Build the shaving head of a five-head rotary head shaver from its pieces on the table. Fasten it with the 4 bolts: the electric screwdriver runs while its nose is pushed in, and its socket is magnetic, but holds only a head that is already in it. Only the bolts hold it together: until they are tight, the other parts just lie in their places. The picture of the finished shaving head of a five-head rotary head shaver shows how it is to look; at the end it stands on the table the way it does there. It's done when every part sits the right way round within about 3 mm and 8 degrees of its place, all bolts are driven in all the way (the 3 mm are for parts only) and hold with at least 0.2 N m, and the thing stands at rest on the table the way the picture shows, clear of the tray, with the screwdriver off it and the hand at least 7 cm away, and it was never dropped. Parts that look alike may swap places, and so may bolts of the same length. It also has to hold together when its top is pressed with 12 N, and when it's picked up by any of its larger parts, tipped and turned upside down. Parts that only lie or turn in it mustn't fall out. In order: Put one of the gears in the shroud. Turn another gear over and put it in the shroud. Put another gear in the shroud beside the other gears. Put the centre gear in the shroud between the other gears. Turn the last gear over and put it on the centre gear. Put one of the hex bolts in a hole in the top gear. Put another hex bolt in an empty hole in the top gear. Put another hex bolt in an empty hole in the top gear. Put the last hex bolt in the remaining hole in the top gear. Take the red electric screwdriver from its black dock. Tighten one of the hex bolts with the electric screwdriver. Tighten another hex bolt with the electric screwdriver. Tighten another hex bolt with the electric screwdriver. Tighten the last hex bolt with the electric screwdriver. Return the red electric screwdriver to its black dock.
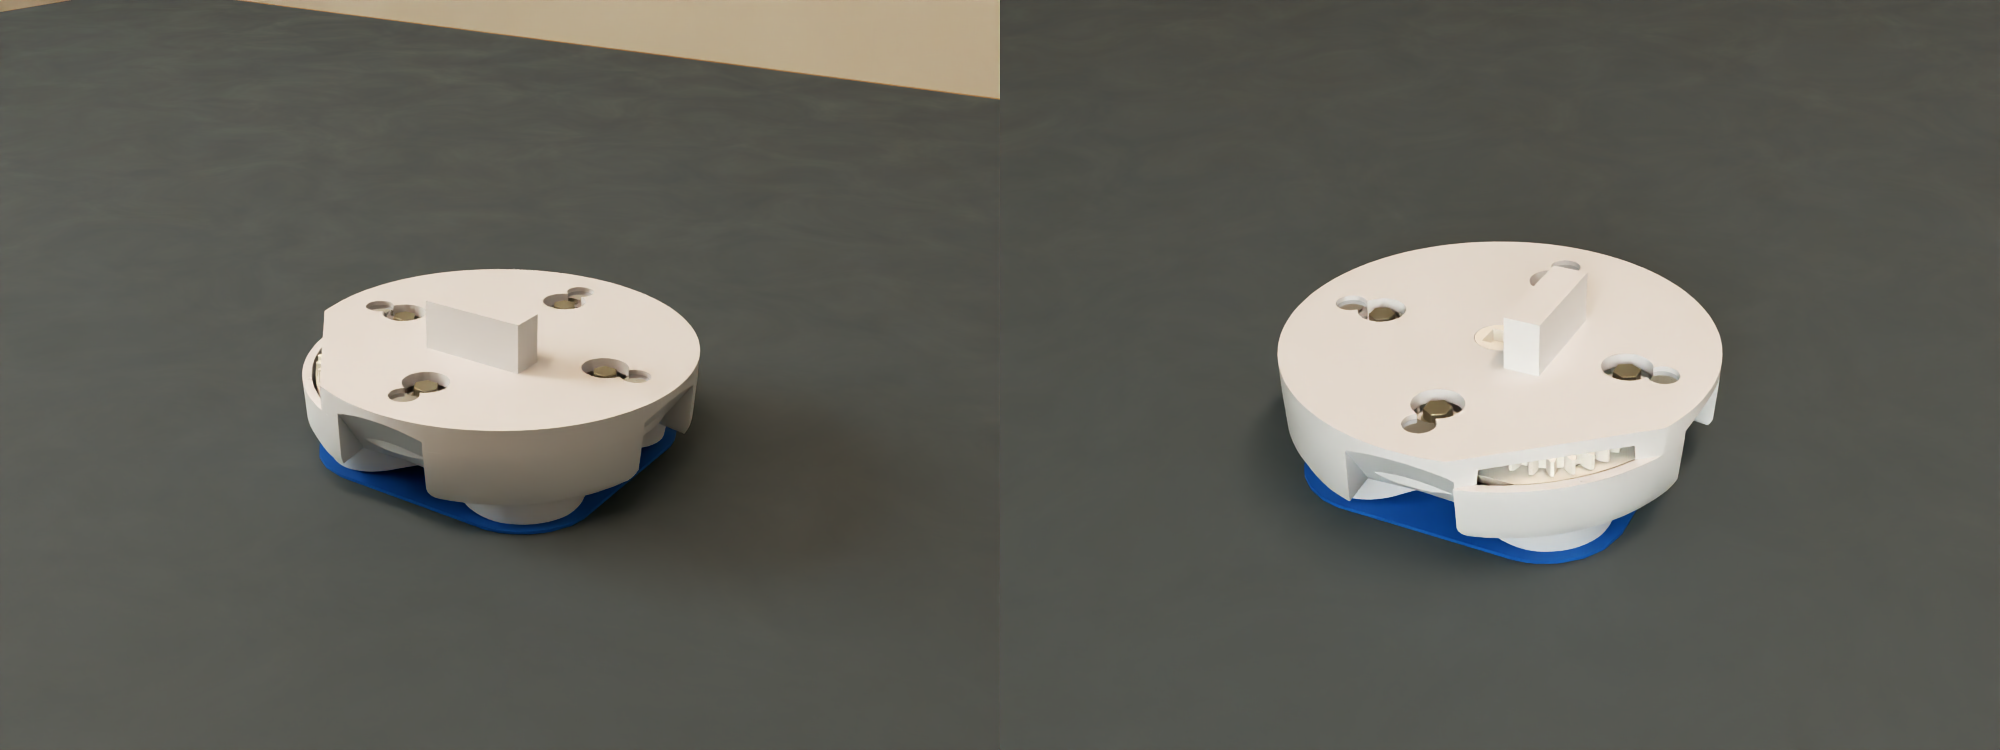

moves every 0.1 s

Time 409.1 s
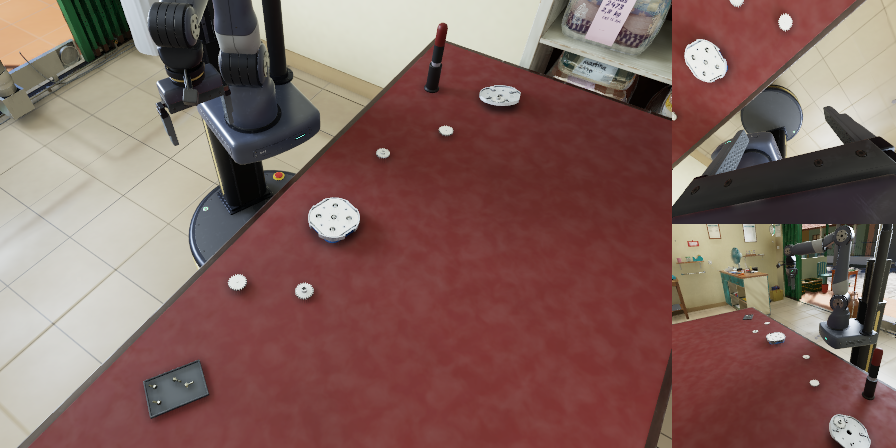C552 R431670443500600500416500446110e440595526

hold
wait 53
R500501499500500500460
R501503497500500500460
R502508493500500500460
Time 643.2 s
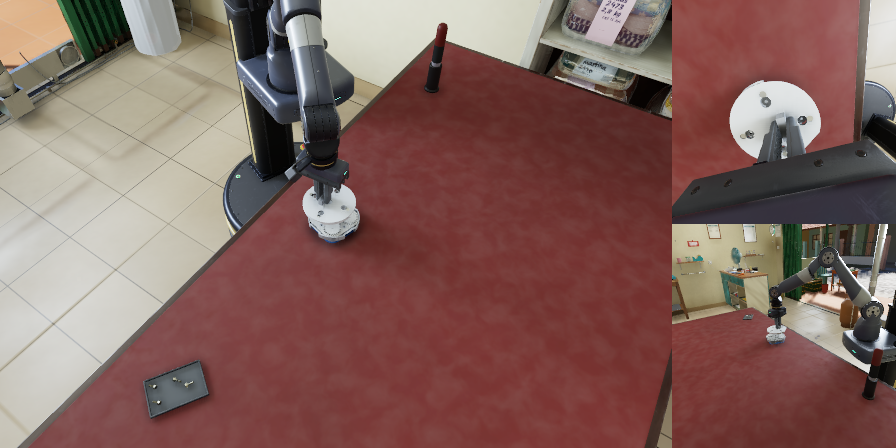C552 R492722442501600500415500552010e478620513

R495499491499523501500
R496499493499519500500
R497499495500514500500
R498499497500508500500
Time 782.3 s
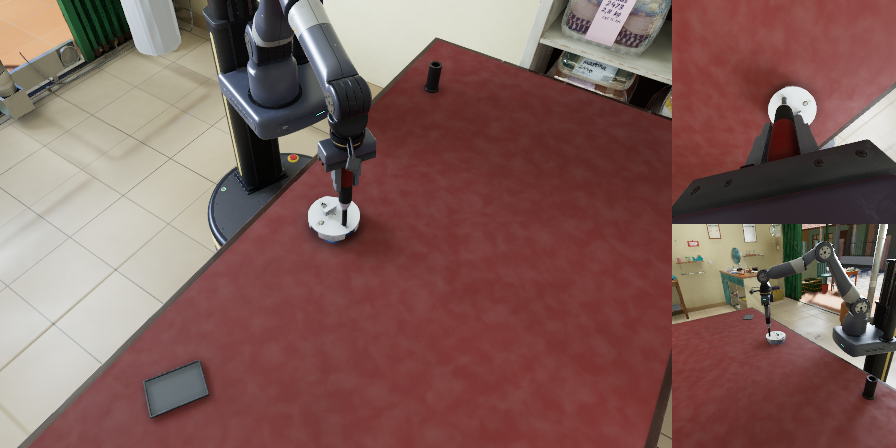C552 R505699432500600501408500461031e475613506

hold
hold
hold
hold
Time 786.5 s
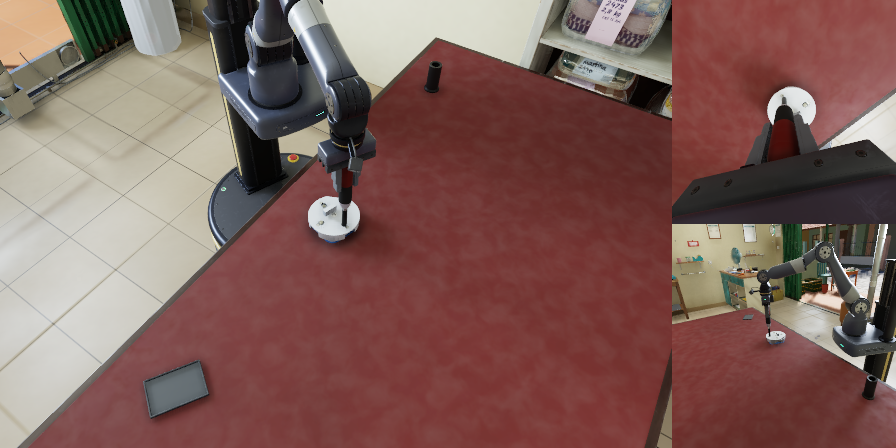C552 R505698432500600500411500455030e475613506

R499495501
hold
hold
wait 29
R500497501
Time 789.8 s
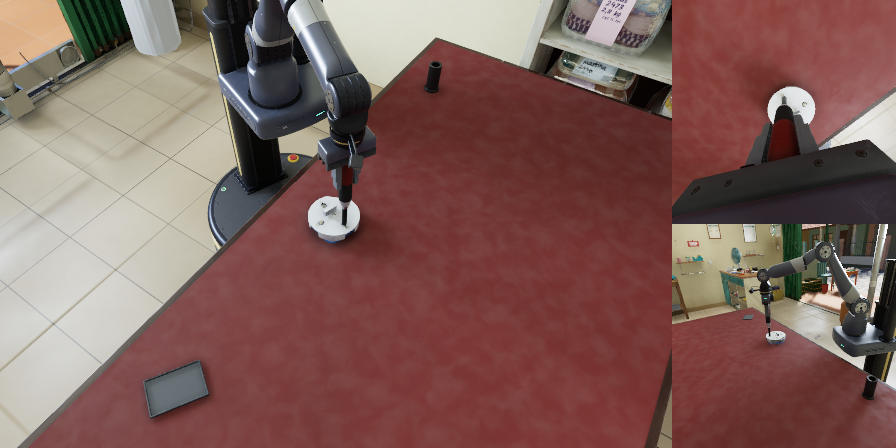C552 R505698432500600500411500455030e475613506

R499494501500502500500
R498490501500503500500
R495485501500503499500
R489485501500504499500
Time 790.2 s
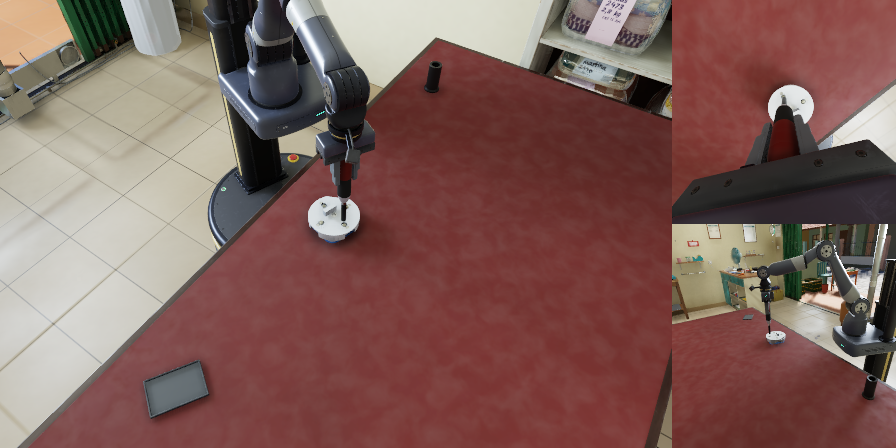C552 R504693432500600500409501459030e474612507

R480489502
R474495503
R474500503
R478503503
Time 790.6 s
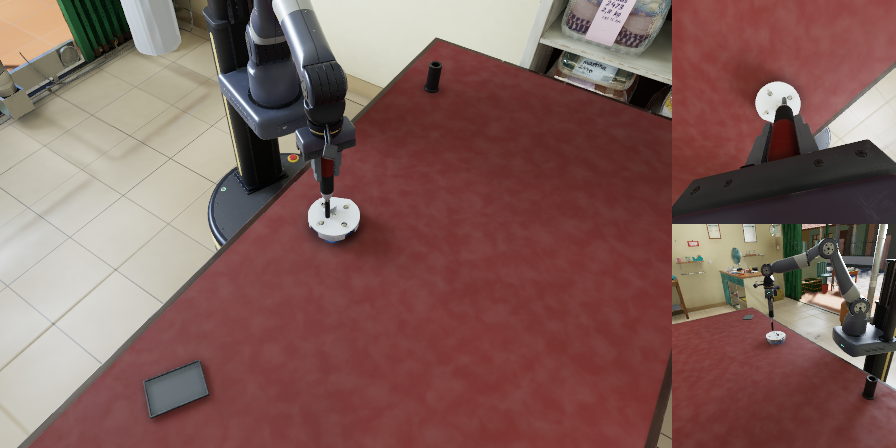C552 R493692433501600500408501460030e469609510

R486507502
R493508501
R498506501
R499502501
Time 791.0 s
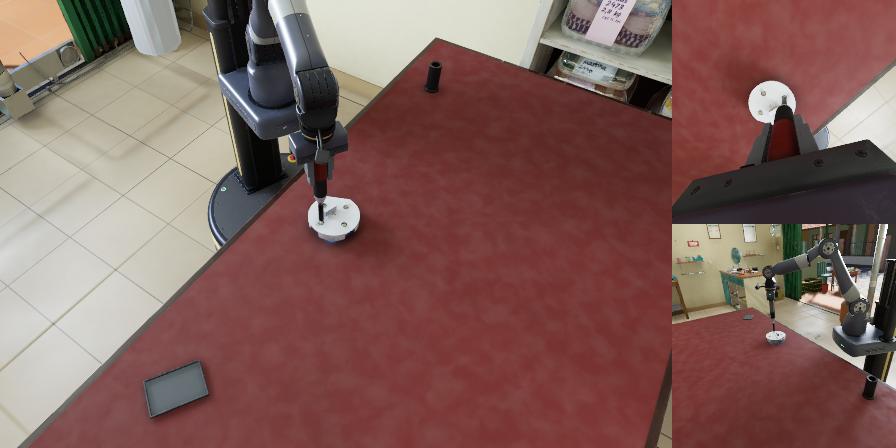C552 R491696433500600501408501460030e468609510

R500500501
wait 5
R499499501
hold
hold
R499498500
hold
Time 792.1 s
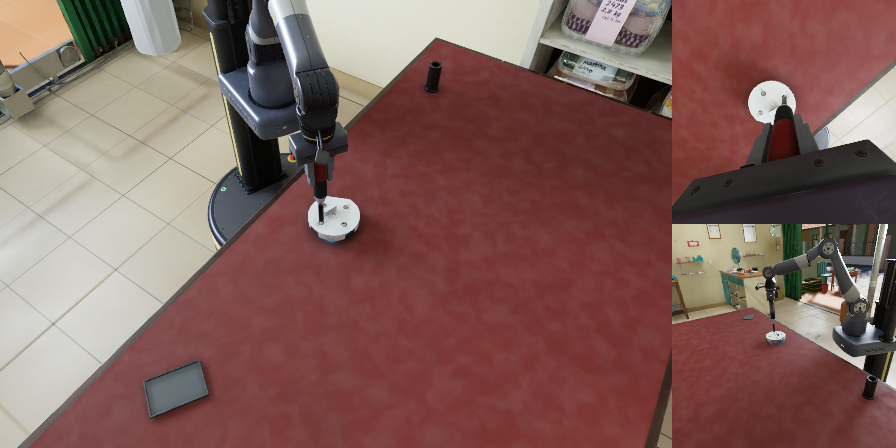C552 R491696433500600500408501460030e468609509

R499498501
R499500501
R499502501
R500504501
